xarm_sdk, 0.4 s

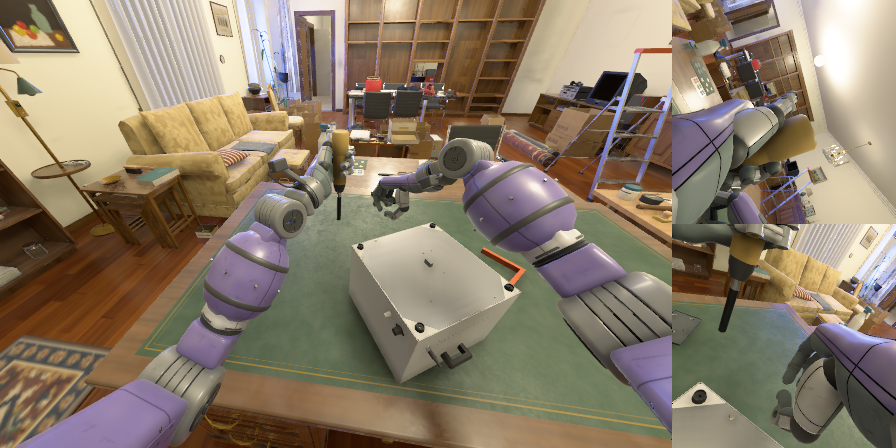R 652 -41 248, -1 21 -98, 73 67 14, 2, tips 17 35 106, 18 59 108, 6 44 74, -10 40 66. L 639 18 417, 34 -88 32, -94 -33 7, 0, tips 65 -96 79, 21 -32 81, 5 -27 64, -12 -28 57. Base. Head 8 37. Camera 172 11 569, 79 11 -60, 14 -99 0
right.set_servo_cartesian([652.1, -41.4, 248.0, 171.9, -9.2, 133.5])
right.set_gripper_position(15)
right.move_thumb(17.4, 34.7, 106.3)
right.move_index(18.3, 59.3, 107.7)
right.move_middle(6.4, 43.6, 74.1)
right.move_ring(-9.8, 39.9, 65.7)
left.set_servo_cartesian([638.6, 17.5, 416.8, 12.1, -70.7, 98.0])
left.set_gripper_position(0)
left.move_thumb(65.5, -95.7, 78.7)
left.move_index(20.7, -31.7, 80.7)
left.move_middle(4.6, -26.8, 63.8)
left.move_ring(-11.5, -27.8, 56.9)
base.move(0.0, 0.0, 0.0)
head.move(7.9, 36.9)

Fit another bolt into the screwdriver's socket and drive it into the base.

right.set_servo_cartesian([651.9, -40.8, 248.3, 171.9, -9.2, 133.5])
right.move_thumb(17.1, 35.1, 106.8)
right.move_index(17.7, 59.4, 108.1)
right.move_middle(6.2, 44.0, 74.3)
right.move_ring(-9.8, 40.3, 65.7)
left.set_servo_cartesian([638.5, 18.4, 417.3, 12.3, -70.9, 97.8])
left.move_thumb(64.2, -95.4, 80.1)
left.move_index(21.6, -32.4, 73.7)
left.move_middle(4.8, -29.1, 61.2)
left.move_ring(-11.5, -29.2, 53.8)
base.move(5.0, 61.3, 0.0)
